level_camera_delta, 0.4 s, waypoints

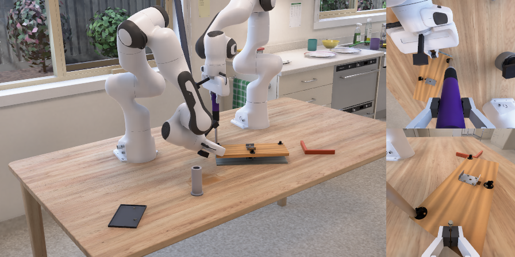R 90 701 1835, 76 46 46, 52 0 -86, 2. L 84 500 1906, -1 100 0, -39 0 92, 30. Camera 768, -1 31 95, 100 2 0

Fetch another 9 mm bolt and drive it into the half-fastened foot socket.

R498499499499500500498 L500493500500500500470
